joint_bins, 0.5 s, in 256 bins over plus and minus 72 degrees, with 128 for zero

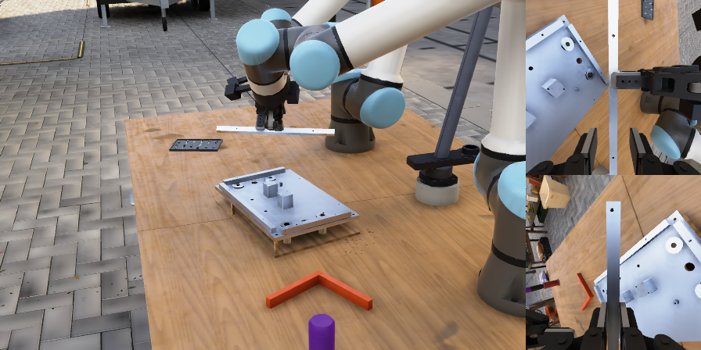R joints 7 -14 143 157 53 -138, 402 -98 965, 30 64 -70, -30 -64 -71, 11. L joints 19 1 114 109 45 -8, 384 -14 1002, -30 -64 -71, -30 -64 71, 34. Camera 708 1235 1393, -21 -90 -38, -97 24 -4

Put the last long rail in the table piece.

128 128 128 128 128 128 0 134 133 132 142 128 136 101
